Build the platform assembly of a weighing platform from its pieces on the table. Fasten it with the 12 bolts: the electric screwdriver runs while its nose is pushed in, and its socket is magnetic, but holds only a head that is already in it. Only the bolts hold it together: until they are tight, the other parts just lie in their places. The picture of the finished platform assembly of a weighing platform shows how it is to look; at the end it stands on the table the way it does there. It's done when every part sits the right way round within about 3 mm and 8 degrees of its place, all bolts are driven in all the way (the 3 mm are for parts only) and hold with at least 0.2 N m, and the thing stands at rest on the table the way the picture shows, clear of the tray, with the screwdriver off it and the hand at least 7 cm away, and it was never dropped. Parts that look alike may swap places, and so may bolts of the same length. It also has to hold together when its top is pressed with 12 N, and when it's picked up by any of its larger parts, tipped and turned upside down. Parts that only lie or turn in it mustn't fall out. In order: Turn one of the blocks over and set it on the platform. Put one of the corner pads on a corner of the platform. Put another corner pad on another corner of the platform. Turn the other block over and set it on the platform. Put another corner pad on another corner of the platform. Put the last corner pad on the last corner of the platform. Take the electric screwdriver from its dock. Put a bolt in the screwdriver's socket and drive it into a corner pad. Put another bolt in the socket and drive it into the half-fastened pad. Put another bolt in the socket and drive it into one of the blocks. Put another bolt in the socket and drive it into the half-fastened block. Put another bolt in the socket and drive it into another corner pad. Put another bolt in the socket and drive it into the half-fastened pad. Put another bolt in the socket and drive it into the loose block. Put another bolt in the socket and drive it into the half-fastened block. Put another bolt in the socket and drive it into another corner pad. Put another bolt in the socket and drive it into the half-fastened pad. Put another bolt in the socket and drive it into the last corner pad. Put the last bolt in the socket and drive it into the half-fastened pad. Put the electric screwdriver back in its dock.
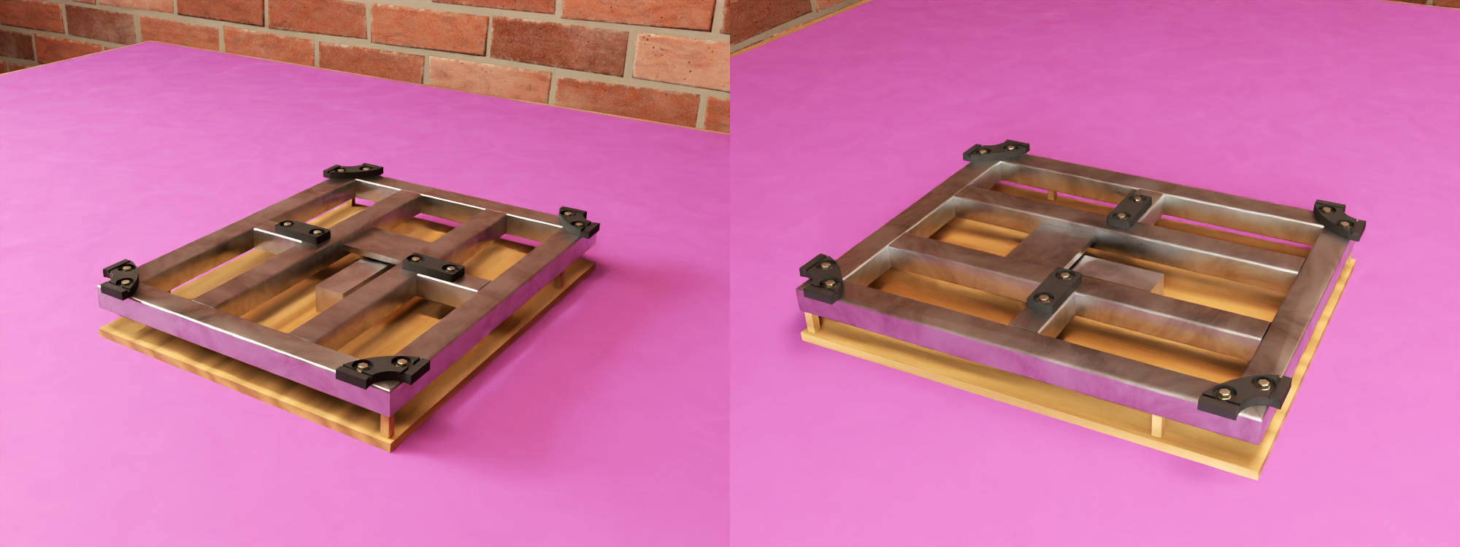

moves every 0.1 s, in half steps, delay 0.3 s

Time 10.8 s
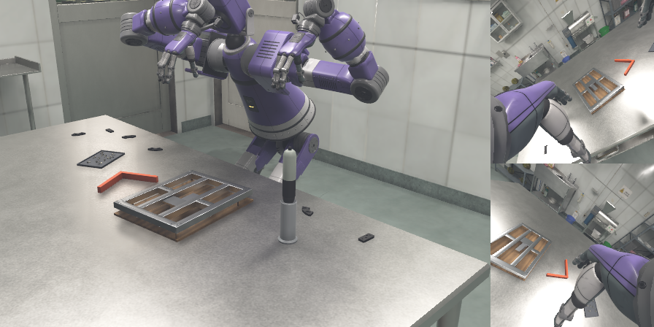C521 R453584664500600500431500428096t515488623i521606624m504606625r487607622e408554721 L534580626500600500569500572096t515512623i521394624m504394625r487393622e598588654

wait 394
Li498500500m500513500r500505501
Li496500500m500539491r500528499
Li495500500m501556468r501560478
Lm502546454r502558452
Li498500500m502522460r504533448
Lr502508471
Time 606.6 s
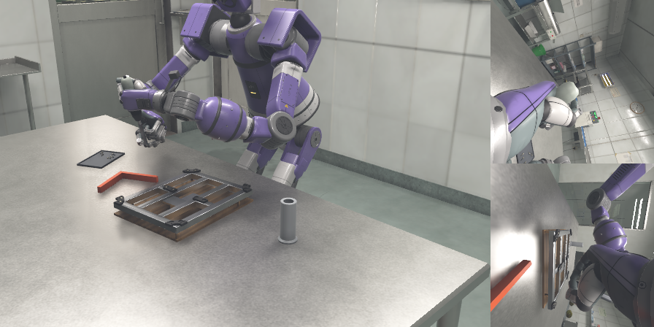C521 R429630630478554419595494470000t518539606i519552608m506543571r490541563e414619746 L416581632453475584588478543000t535436603i520462567m505462566r490466561e525617628

R502500502
R502504502
R500506502 Li501491491
Lr500491490
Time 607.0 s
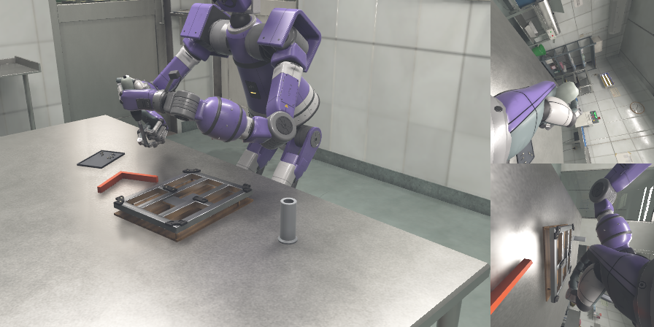C521 R429630630469554422592498462000t518539606i519552608m506543571r490541563e416620746 L416581632453475584588478543000t535436603i520462567m505462566r490466561e525617628

hold
hold
hold
hold
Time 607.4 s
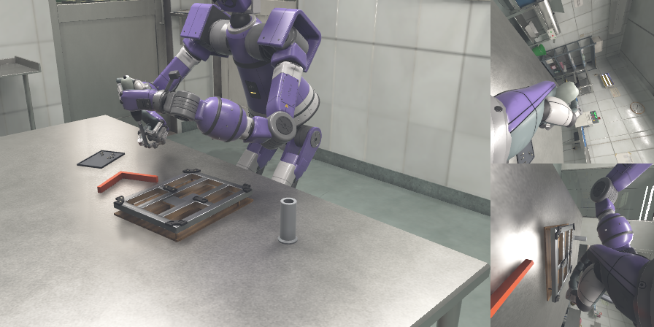C521 R429630630469554422592498461000t518539606i519552608m506543571r490541563e416620746 L416581632453474584588478543000t535436603i520462567m505462566r491466561e525617628

hold
Li500491490
hold
hold
Lr499491490
hold
hold
Li501491490
hold
hold
hold
Li502492490
hold
hold
hold
hold
hold
hold
Li501491491
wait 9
Li500491491
hold
hold
hold
hold
hold
Li501491490
hold
Lm501490492
hold
Li502491490
hold
hold
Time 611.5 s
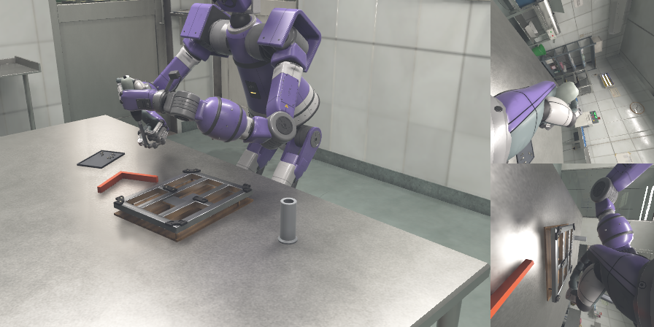C521 R429630630469554422592498461000t518539606i519552608m506543571r490541563e416620746 L416581632453474584588478543000t535436603i520462567m505463566r491466561e525617629

Lm500490493
Lr499491491
Lm499490493
hold
hold
Li501491491
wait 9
R500502500
Rt500501500i500499500 Li500491490
Rt500499500i500501500
Rt500498500
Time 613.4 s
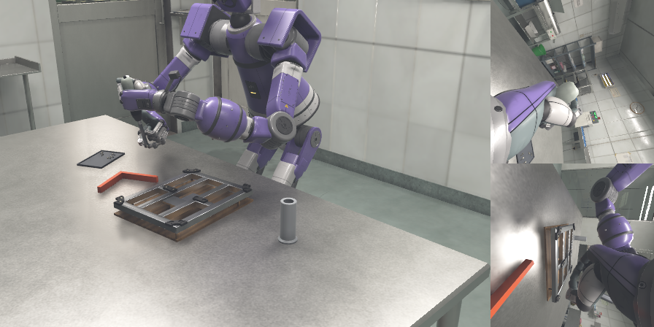C521 R429630630469554422592498461000t518539606i519552608m506543571r490541563e416620746 L416581632453475584588478543000t535436603i520462567m505462566r490466561e525617629

Rt500497500i500503500
Rt500495500i499507500m500500501r500500501
Rt500498500i499506500m500500502r500500502 Li501491490
Rt500499500r500500503
R502498502m500500502
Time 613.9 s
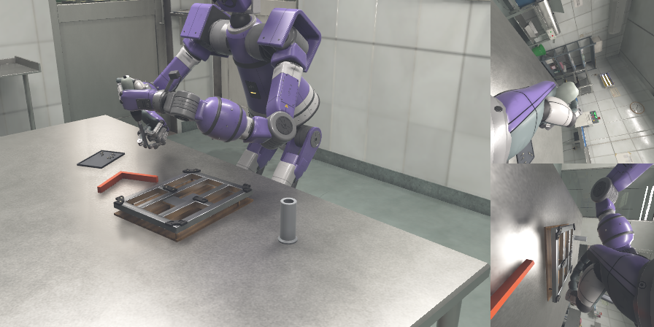C521 R429631630469554422592498461000t518537606i519554608m506543571r490541563e416620746 L416581632453475584588478543000t535436603i520462567m505462566r490466561e525617628

R504490514 L504498486
R504484532 L510496470i502491490
R489488552506502496500m500500501 L523498456498498500500
R467496568514506494500 L537502449496494500500e532492488
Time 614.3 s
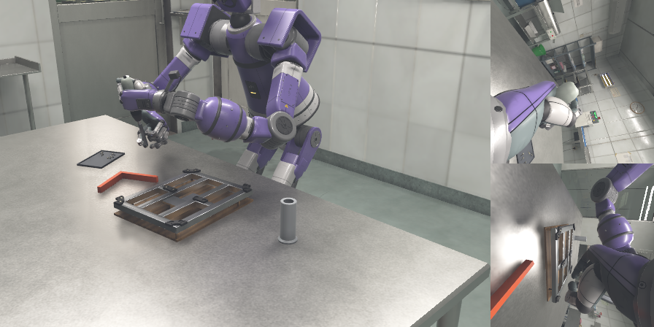C521 R429630631469554422592498461001t517535606i518559608m506543573r490541566e416620746 L416581632453475584588478543000t535436603i520462567m505462566r490466561e525617628

R447506573522510490500 L551506443494488502500m501491492r499491490
R435514569532512486500 L559508443490484502500
R427522565540514479500 L561508441488480502500
R421524565548518475500 L565508441486474504500
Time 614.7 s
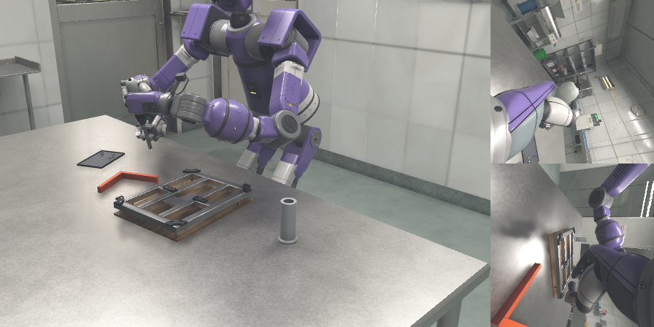C521 R425629643468561427591498458001t517535606i518559608m506543574r490541566e413617756 L422581622450476583586479546000t535436603i520462567m505462566r490466561e528616627

R423524561550520473500 L563510445484472504500
R423526561550522469500 L565510447482468502500m500490493
R423528561548522467500 L565510447482468502500i501491491
R421528559546520465500 L565510447482468500500e564498517
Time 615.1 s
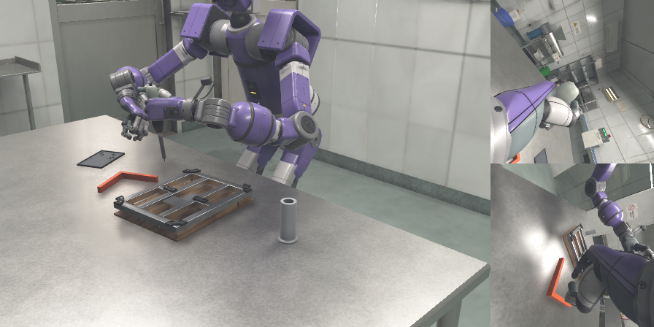C521 R411634657472581449586498449001t517535606i518559608m506543574r490541566e407609763 L434583610439480577579485559000t535436603i520462567m506463566r490466561e541617627

R421530559546520465500 L561514447482470500500m499490493
R423530559542520465500 L557516449484474500500
R427534557536518468500 L551522453488480498500
R437536549530514474500 L544526463492484498500
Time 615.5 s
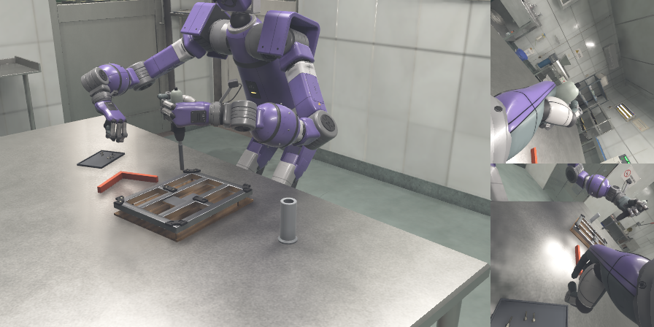C521 R393641673492599488575498434001t517535606i518559608m506543574r490541566e402603761 L449586596420490559560497580000t535436603i520462567m506463566r490466561e556617630

R449540539524510480500 L532534472494488498500
R464538528516506486500 L520536482496494498500
R478536516 L510532490
R492530506502502500500 L504526498
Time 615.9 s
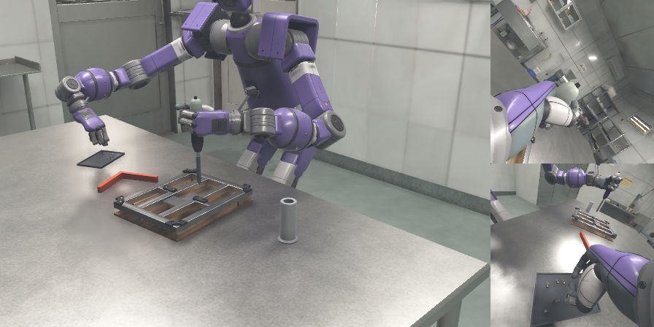C521 R380647685514598511567499426001t517535606i518559608m506543574r490541566e400599752 L459591587413494548548503588000t535436603i520462567m505463566r490466561e563619635

R498520502 L500518502
hold
hold
Lr500491491
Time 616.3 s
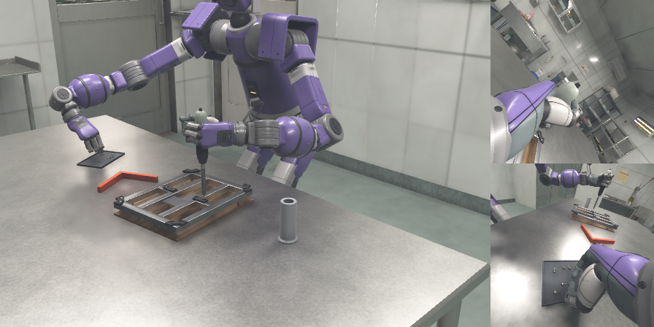C521 R375655690522596517564499423001t517535606i518559608m506543574r490541566e400599745 L462599584411495546546504589000t535436603i520462567m505463566r490466561e562622638

hold
Li500491491
Lm501490493
hold
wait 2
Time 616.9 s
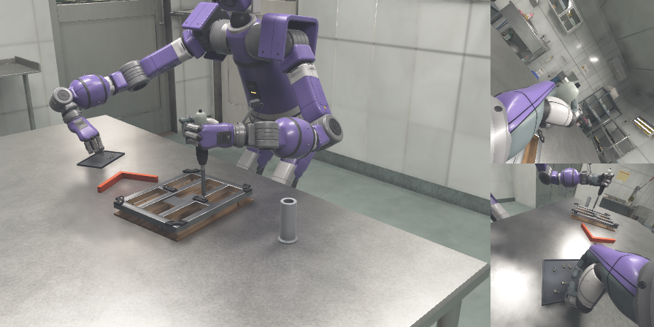C521 R375656689521596517564500423001t517535606i518559608m506543574r490541566e400599745 L461599584411495546546504589000t535436603i520462567m505462566r491466561e562622639

hold
Li501491490r499491491
Lm499490492
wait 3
Li502491491
hold
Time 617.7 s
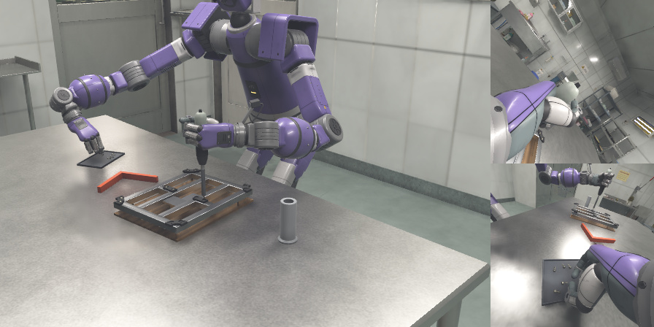C521 R375656690521596517564500423001t517535606i518559608m506543574r490541566e400599745 L461599584411495546546504589000t535435603i520462567m505462566r491465561e562622639

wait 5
Lm501490493
hold
hold
hold
hold
Li501492490r499491490
Lm499490492
hold
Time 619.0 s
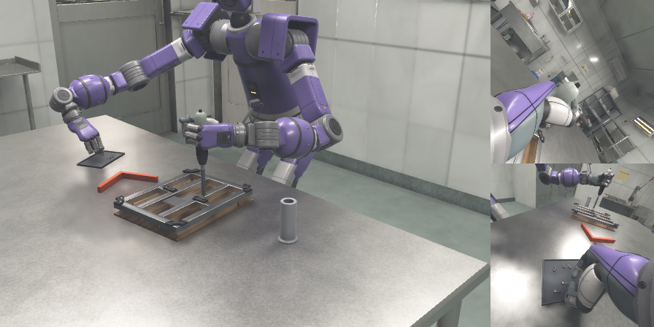C521 R375656689521596517564500423001t517535606i518559608m506543574r490541566e400599745 L461599584411495546546504589000t535435603i520462567m506462566r491465561e562622639

hold
hold
Li500491491m500490493
hold
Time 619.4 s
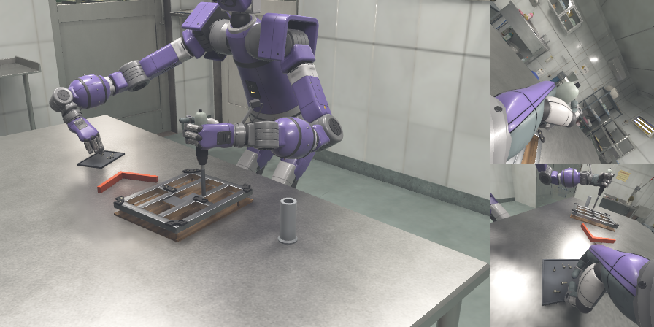C521 R375656689521596517564500423001t517535606i518559608m506543574r490541566e400599745 L461599584411495546546504589000t535436603i520462567m505463566r490466561e562622639

hold
hold
hold
Li501491491
hold
hold
hold
hold
Li502491491r499491491
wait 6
R506506506 L500500500
R514512514502500500500 L500504500
R514516514 L500506502
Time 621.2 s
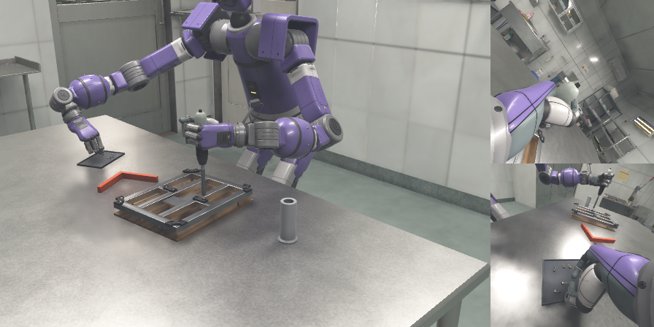C521 R375656689521596517564500423001t517535606i518559608m506543574r490541566e400599745 L461599584411495546546504589000t535436603i520462567m505462566r490466561e562622639

R506514506 L502504502
R500512500 L502504500
R500510498 L500504500
R500506500 L498504500i501491490
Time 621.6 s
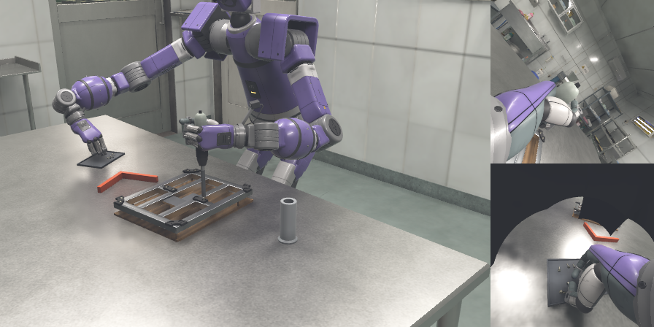C521 R377658692521596518564500423001t517535606i518559608m506543574r490541566e401601748 L461600584411495546546504589000t535436603i520462567m505462566r490466561e562623639

hold
L500502500
Ri500499500 Lr500491491
Rt500504500i501495500
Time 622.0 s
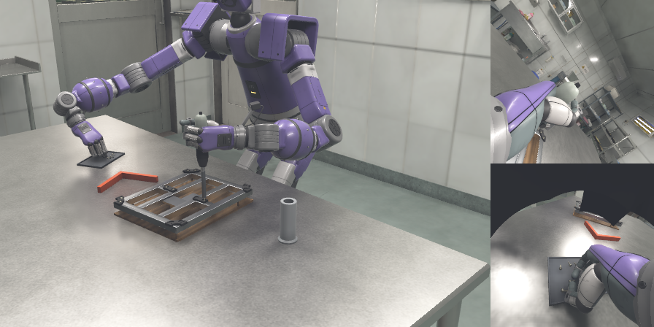C521 R377660691521596518564500423001t518535606i518559608m506543574r490541566e401602748 L462601584411495546546504589000t535436603i520462567m505462566r490466561e561623640

hold
Ri501495500
Ri500496500
Rt500497500i499500500 Lm501490493
